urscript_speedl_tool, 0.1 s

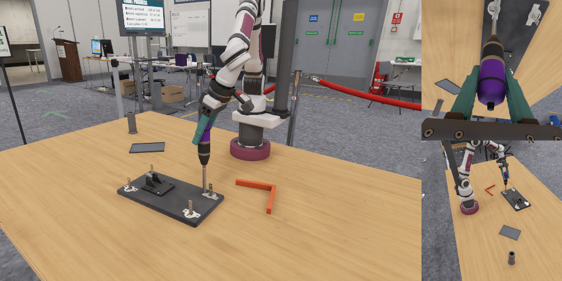R -30 273 693, -36 91 20, -48 0 -88, 36. Camera 1232, 0 38 93, 100 0 0

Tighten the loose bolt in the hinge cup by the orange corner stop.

speedl(in_tool([0.008, 0.001, 0.023, 0.00, 0.00, 0.00]), a=5)
rq_move(172)
